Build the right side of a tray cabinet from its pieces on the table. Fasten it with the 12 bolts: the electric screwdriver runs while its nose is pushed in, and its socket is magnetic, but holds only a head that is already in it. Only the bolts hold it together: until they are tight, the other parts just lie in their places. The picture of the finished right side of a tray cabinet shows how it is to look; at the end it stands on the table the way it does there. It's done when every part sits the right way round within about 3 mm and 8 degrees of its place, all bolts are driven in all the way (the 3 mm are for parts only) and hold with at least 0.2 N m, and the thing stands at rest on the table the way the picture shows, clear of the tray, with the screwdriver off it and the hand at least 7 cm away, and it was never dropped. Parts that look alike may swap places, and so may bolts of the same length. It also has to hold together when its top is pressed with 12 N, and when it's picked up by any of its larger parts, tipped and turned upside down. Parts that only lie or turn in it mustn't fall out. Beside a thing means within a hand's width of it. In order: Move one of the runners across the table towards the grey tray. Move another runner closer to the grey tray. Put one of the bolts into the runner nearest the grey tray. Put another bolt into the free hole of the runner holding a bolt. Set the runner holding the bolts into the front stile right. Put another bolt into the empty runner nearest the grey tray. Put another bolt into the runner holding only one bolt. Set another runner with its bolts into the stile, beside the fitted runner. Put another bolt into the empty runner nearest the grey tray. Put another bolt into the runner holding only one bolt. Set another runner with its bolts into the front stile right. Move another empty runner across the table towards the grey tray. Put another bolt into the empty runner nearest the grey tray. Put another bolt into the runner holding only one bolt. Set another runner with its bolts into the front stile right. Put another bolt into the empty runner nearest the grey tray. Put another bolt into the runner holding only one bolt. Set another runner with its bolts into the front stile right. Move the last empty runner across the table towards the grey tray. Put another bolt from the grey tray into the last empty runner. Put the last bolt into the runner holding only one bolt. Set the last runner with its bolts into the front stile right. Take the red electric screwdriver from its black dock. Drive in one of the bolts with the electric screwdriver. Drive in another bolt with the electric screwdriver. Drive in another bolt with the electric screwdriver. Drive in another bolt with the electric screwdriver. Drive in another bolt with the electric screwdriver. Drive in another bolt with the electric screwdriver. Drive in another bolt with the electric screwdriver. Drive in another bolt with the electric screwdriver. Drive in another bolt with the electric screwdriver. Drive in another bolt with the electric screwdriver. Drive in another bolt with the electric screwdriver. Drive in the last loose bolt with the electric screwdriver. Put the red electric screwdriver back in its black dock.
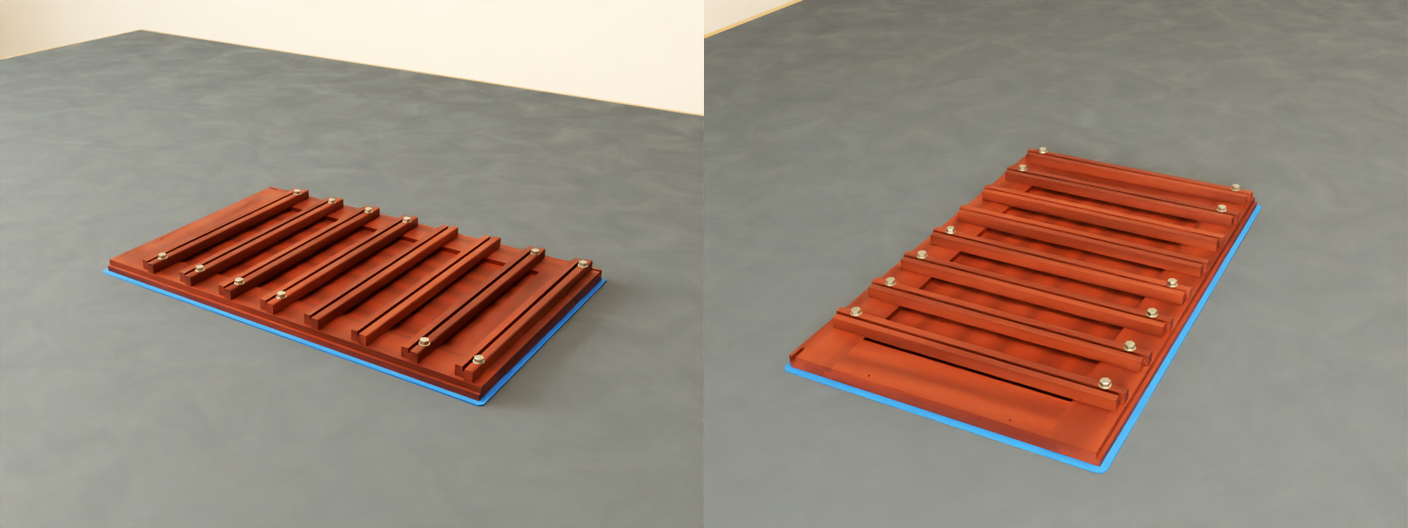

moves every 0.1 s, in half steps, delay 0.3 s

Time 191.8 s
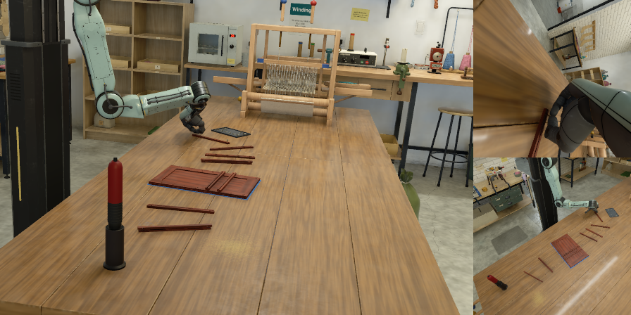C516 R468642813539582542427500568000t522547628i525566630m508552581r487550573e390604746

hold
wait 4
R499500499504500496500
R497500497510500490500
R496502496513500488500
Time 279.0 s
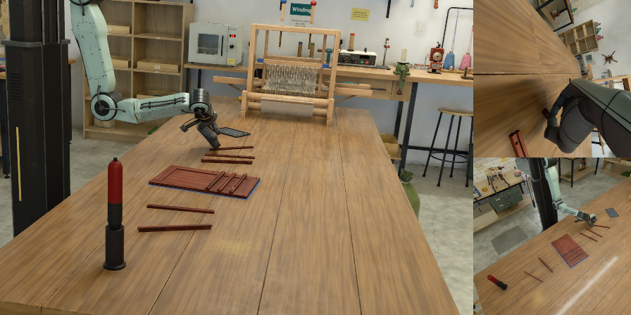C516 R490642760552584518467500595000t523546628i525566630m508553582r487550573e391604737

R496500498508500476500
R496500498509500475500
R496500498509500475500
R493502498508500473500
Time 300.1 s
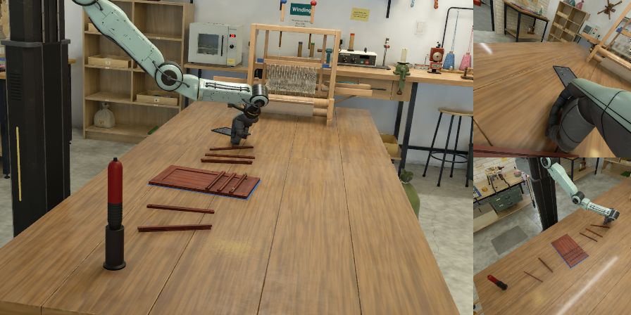C516 R507646787480598495485502599000t522549628i525565630m508554576r487551567e444575750

Rm500499508r500497507
Rt500497501m500500507r500498508
Rm500500507r500499506
Rm500499504r500500504
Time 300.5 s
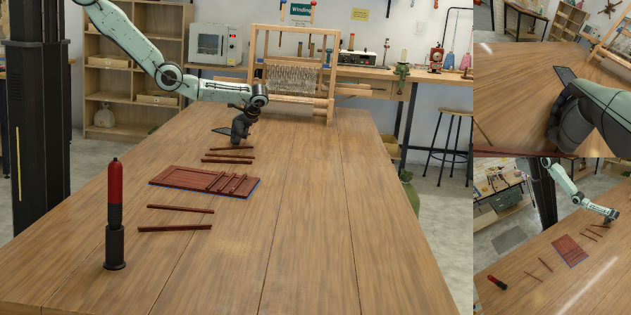C516 R507646787480598495485502599000t522545628i525569630m508552580r487550571e444575750

Rm499500503r500500503
Rm499501502
R501498501
R504496502
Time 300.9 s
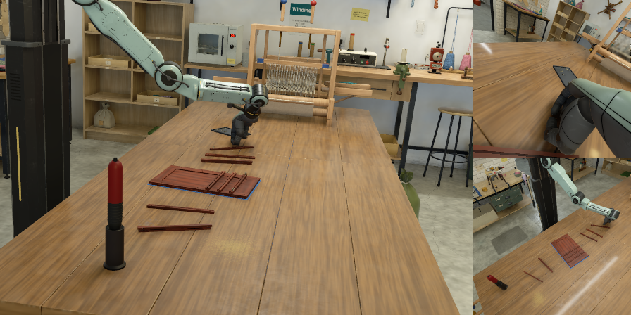C516 R507646787480598495485502599000t522543629i524570630m508552588r487548579e443575750

R507496502
R508498500
hold
hold
hold
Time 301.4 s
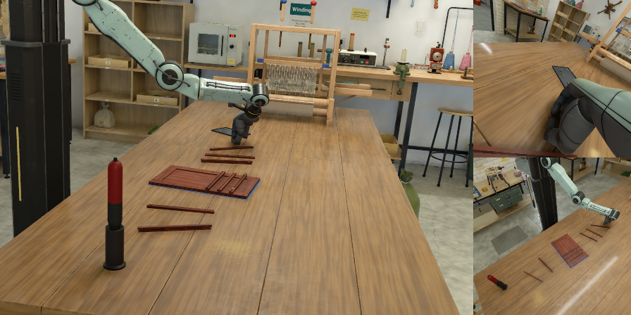C516 R508645788480598495485502599000t522543629i524571630m508553589r487548580e445574750

hold
hold
hold
hold
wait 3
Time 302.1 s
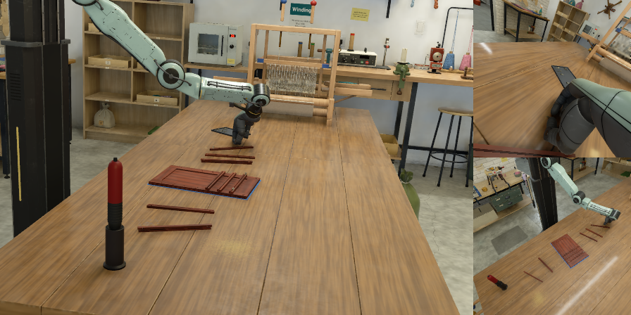C516 R508645788480598495485502599000t522543629i524571630m508553589r487548580e445574750

R500500500500498500500
R501502499500494500500
R503504500500492500500
R503504500500492500500
hold
R500500500500498500500
hold
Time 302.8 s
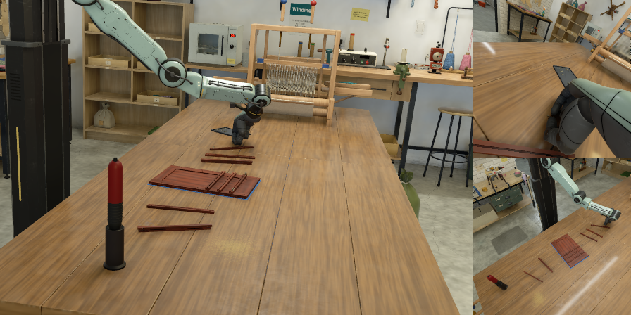C516 R509646788480598494482502598000t522543629i524571630m508553589r487548580e447572750

Rt500499500
hold
hold
hold
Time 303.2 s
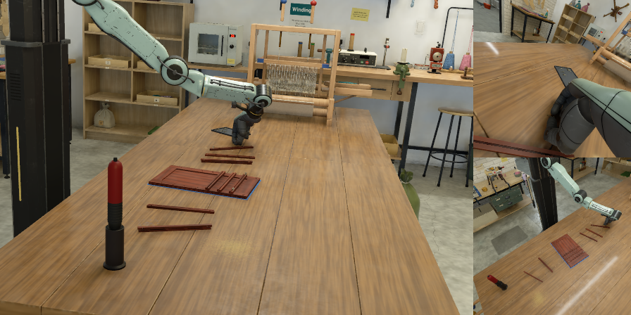C516 R509646788480598494479502598000t522543628i524570631m508553589r487548579e448570751

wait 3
Rt500501500i500499500
Ri500500501
Rt500502499i500498499m500500498r500501498
Rt500502499m500500496r500500496
Rt500502499
Ri500499500m500500496r500500496
Rm500500496
Rr500501498
Rt500501500i500499500r500501498
hold
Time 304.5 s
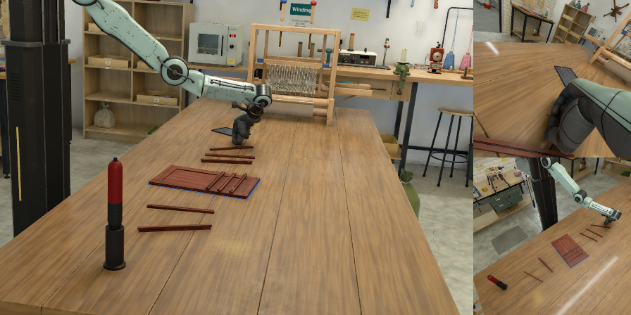C516 R509646788480598494479502598000t522545628i525568630m508553584r487549574e448570751

hold
Rt500501500i500499500
hold
Rt500501500
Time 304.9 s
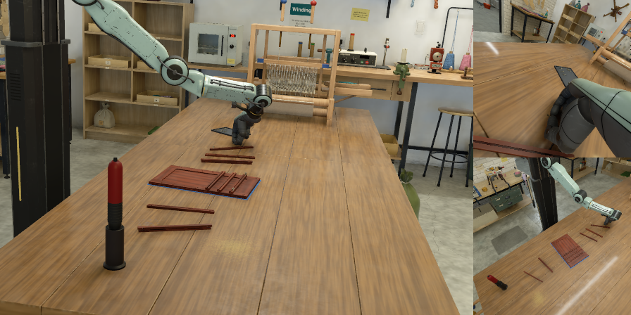C516 R509646788480598494479502598000t522546628i525568630m508553582r487550573e448570751

hold
Ri500499500
Rt500501500
hold
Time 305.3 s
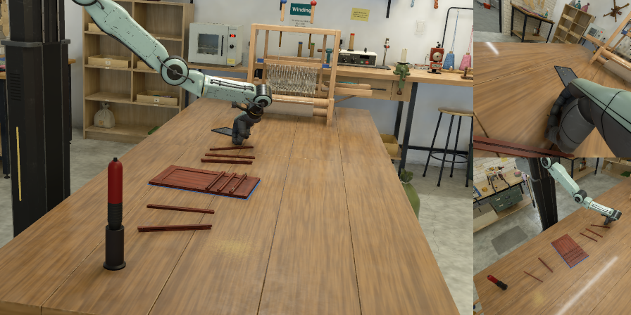C516 R509646788480598494479502598000t522546628i525567630m508553582r487550573e448570751

hold
Ri500498499
hold
hold
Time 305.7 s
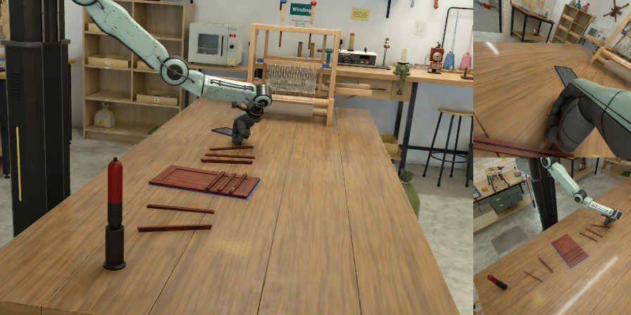C516 R509646788480598494479502598000t522547628i525567630m508553582r487550573e448570751

hold
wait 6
R501490499
R504476499501500499500
R507474496504500490500
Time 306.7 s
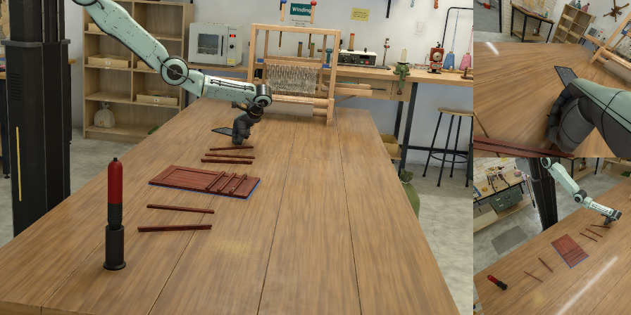C516 R509646788480598494479502598000t522547628i525567630m508553582r487550573e448570751

R510480493506500480500
R512484489509502472500
R519482485512502464500
R522484482512502458500
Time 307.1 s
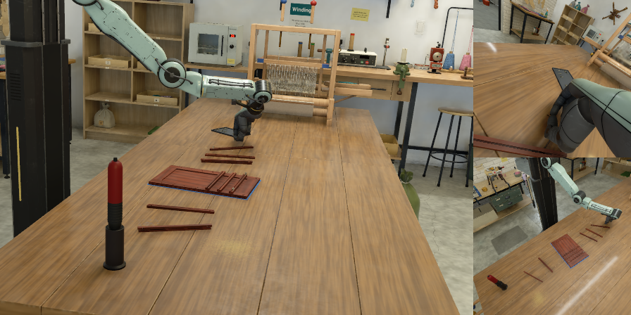C516 R511641787488599497480501598000t522546628i525567630m508553582r487550573e444575749

R525486479512502452500
R527490477511502448500
R526498475510504446500
R525504477508506445500
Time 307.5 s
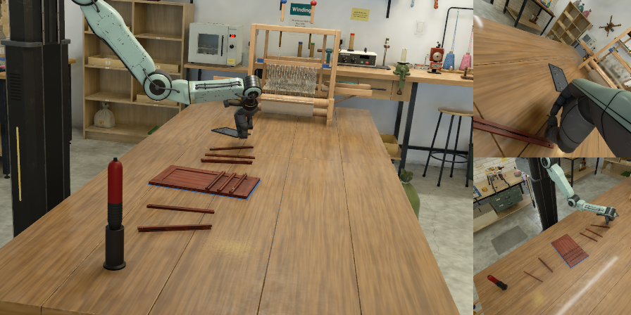C516 R516638784514599505481498598000t522546628i525567630m508553582r487550572e435584746

R520508478505506448500
R517512481504504455500
R512516486502502470500
R507520493500502486500
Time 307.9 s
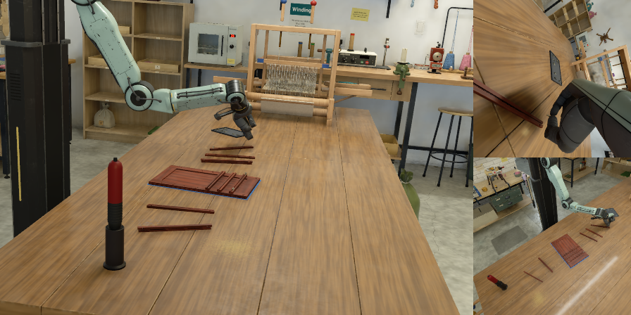C516 R524637779556582510484499599000t522546628i525567630m508553582r487550573e416596741

R503516497
Rt500502499
hold
hold
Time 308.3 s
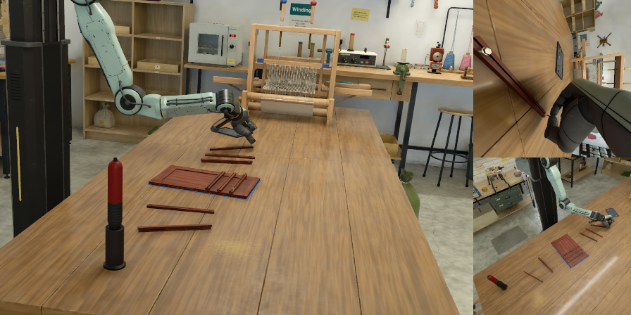C516 R526640777567574510485500599000t522546628i525567630m508553582r487550572e411598740

hold
hold
hold
hold
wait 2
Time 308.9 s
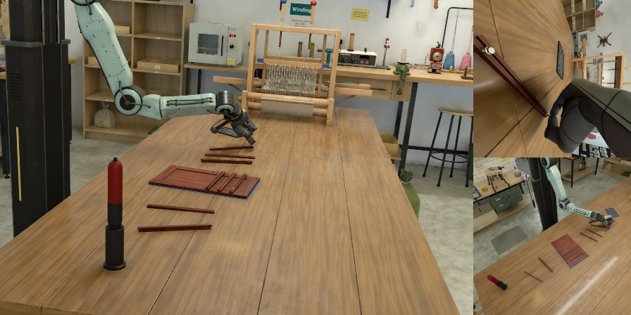C516 R526640777567574510485500599000t522547628i525567630m508553582r487550572e410598740

R501500501500500506500
R504502502498500518500
R506504500495500527500
R503504500497500520500
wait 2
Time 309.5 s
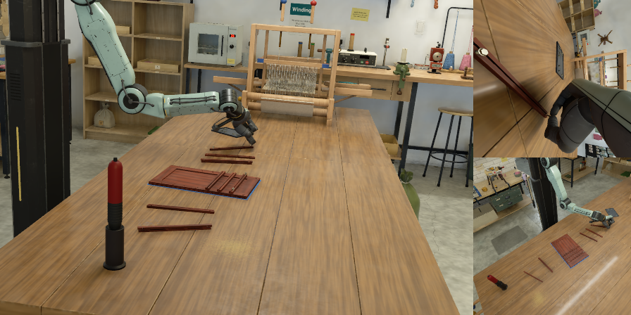C516 R526640777560579509485499599000t522547628i525567630m508553582r487550572e413597741

hold
hold
hold
hold
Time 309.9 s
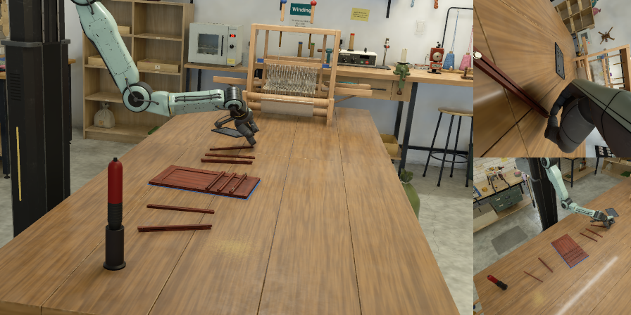C516 R526641777555583508485500599000t522547628i525567630m508553582r487550572e418595741

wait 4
R500502500
R500506500
R500506500
hold
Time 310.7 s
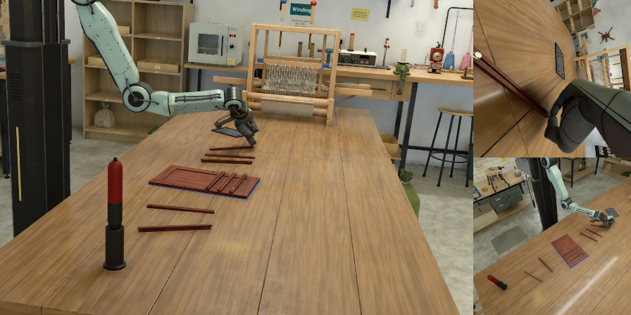C516 R526641777555583508485500599000t522547628i525567630m508553582r487550572e418595741

hold
hold
hold
hold
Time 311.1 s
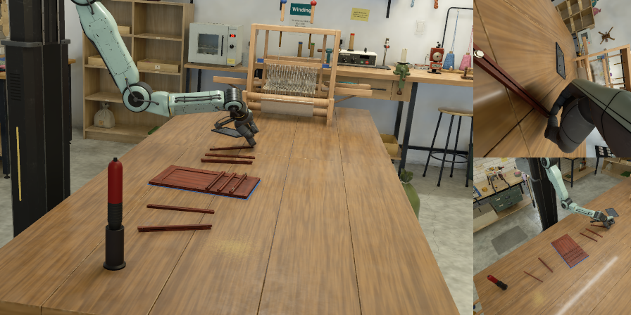C516 R526642777555583509485500599000t522547628i525567630m508553582r487550572e418595741

hold
hold
R499500499500500497500
R496500498502500484500
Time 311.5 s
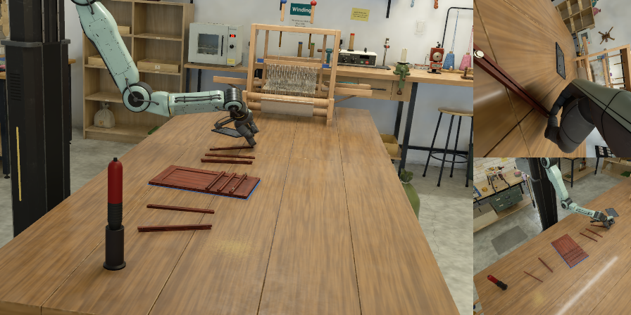C516 R526642777555583509485500599000t522547628i525567630m508553582r487550572e418595741

R494500500504500472500
R493500498504500466500
R493500498505500468500
R494502500505500470500
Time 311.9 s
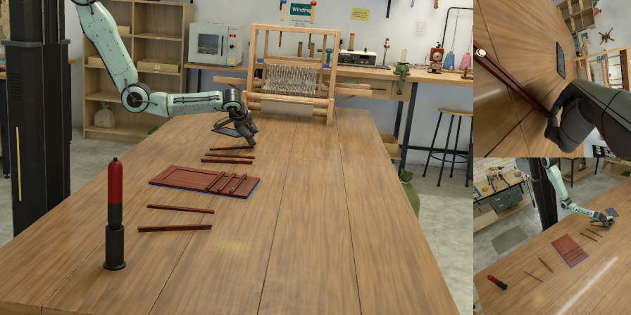C516 R526642777561578509485500599000t522547628i525567630m508553582r487550572e412598741

R496502498504500469500
R494504500504500469500
R494504500504500472500
R497502500503500483500
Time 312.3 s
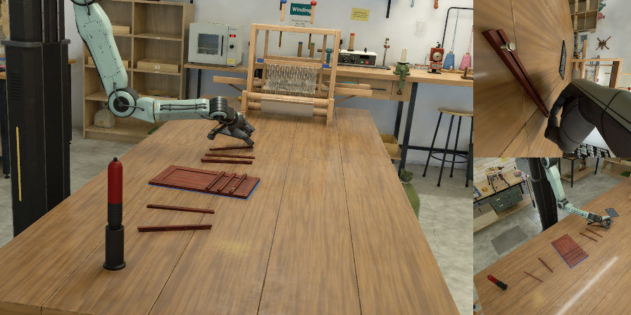C516 R526641777578562512485500599000t522547628i525567630m508553582r487550572e402601740

hold
hold
hold
hold
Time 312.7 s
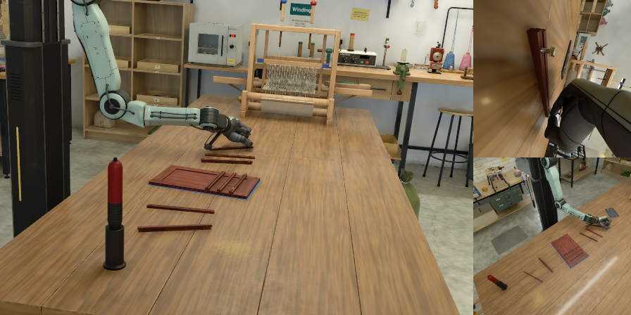C516 R525641777587548513485500599000t522547628i525567630m508553582r487550572e397603740

hold
hold
hold
Rt500501500i500499500
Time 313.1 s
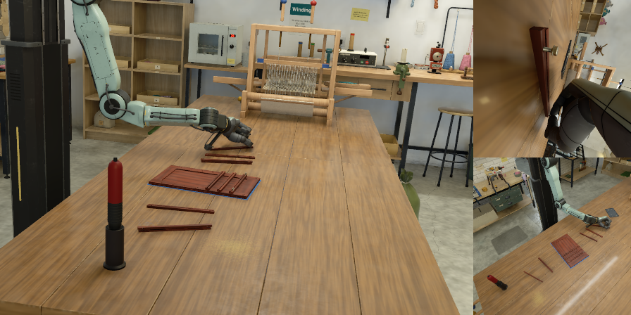C516 R525641777587548513485500599000t522547628i525567630m508553582r487550572e397603740

Rt500501500i500499500
Rt500499500i500501500
hold
Rt500498500i500502500
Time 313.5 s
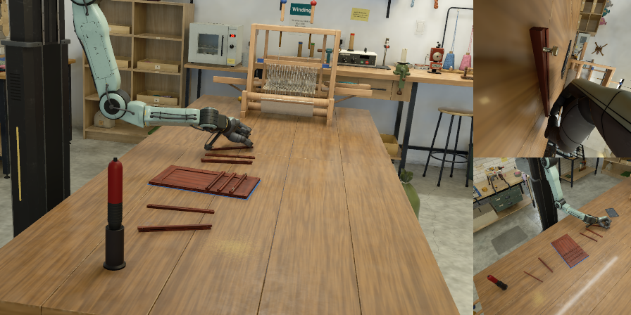C516 R525641777587548513485500599000t522547628i525567630m508553582r487550572e397603740

Rt500497500i500503500m500500502r500499502
Rt500497500m500499504r500499504
Rm500499504r500499505
Rm500499504r500500505
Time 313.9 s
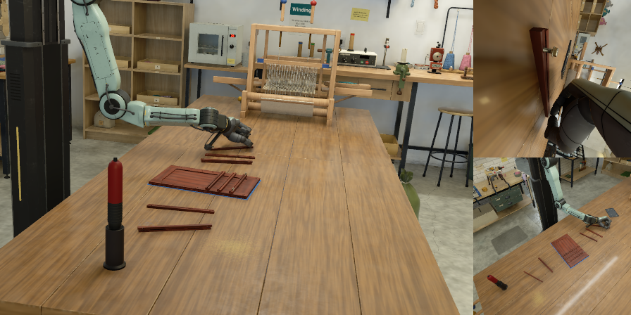C516 R525641777587548513485500599000t522545628i525568630m508553582r487550573e397603740

Rm500500503
Rt500499501r500500502
Rm500501502
hold
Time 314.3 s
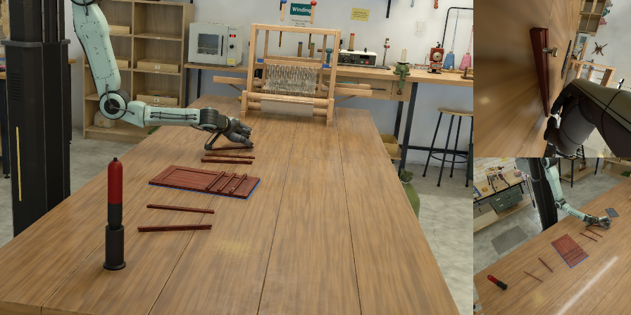C516 R525641777587548513485500599000t522543628i525571630m508551587r487549578e397603740

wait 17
R499496499
R497486500
R496476501501502507500i499501500
R494474503504506524500
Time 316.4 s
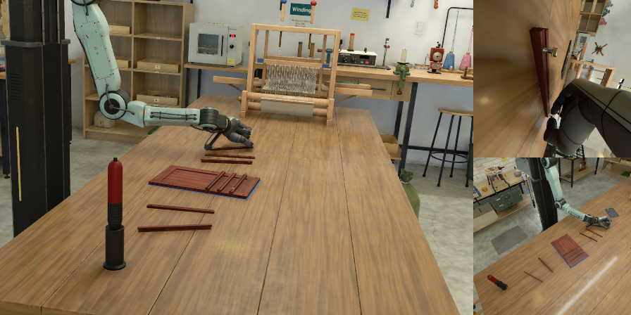C516 R525641777587548513485500599000t522542629i525571630m508552589r487548579e397603740

R490478504506510538500t500499500
R487484504507516545500
R487488504507520548500t500498500i500501500
R487494501506524550500
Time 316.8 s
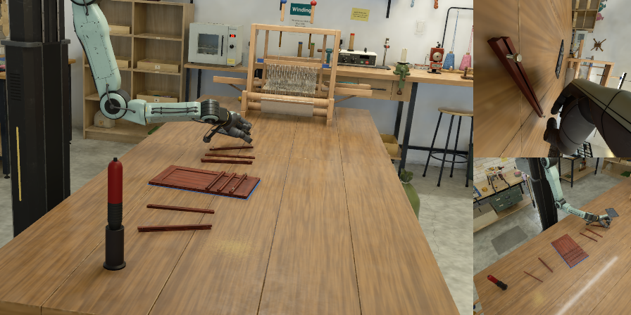C516 R524637777581558511489496599001t522542629i524571630m508552589r487548580e397603740

R487496501506528550500i500502500
R486498502505532548500t500499500
R486500500500536547500t500499500
R487500498499540542500
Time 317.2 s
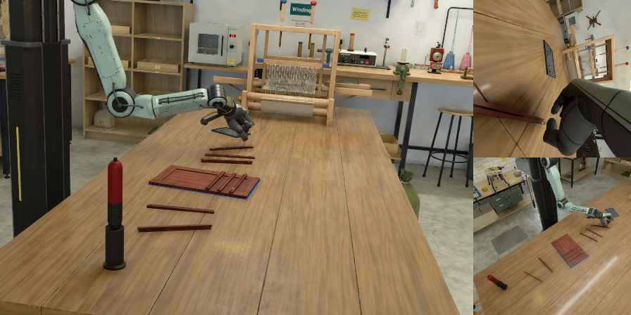C516 R519636777552585502511491599003t522540629i524573630m508552589r487548580e405600742

R487498498499544540500t500498500i499501500
R489500497499546537500
R489500497498548532500
R487500495496550528500i500501500
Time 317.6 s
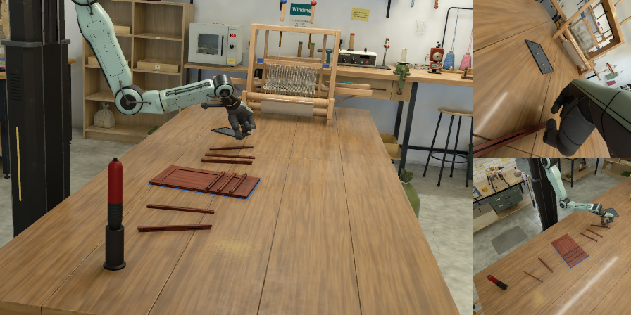C516 R515637776525597493538498593004t522539629i524574630m508552589r487548580e410599743

R490496496497552525500t500499500i500501500
R493496496495554521500
R493496496494556517500t500499500i500501500
R492496494495556513500
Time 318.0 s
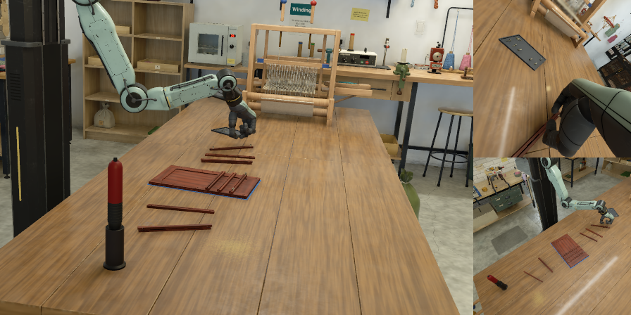C516 R512637775494599487571514569007t522538629i524575631m508552589r487548580e414596746

R493496493496558510500
R493498493496558507500
R494498494496558504500
R494500494494558500500
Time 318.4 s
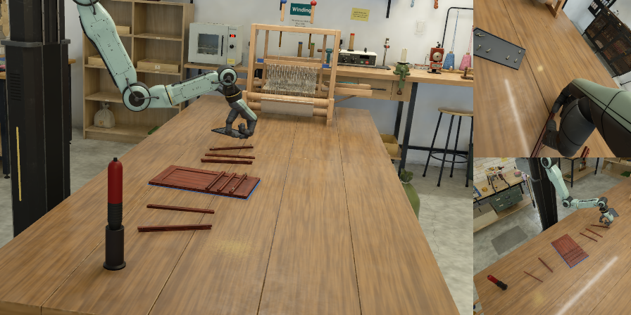C516 R510636774479597489590524537008t522537629i524576631m508552589r487548580e415596748

R493500493496556496500
R492500491496556493500
R492502491496558493500
R493500493497556489500
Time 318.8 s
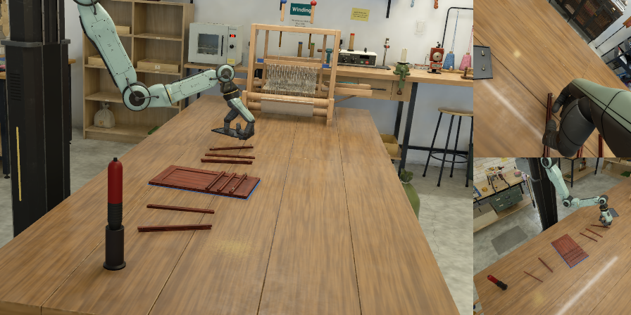C516 R508636772474597497596526493008t522537629i524576631m508552589r487548580e414596751

R493496493496556484500
R493494493498554483500
R493494493498554480500
R490492493498554477500
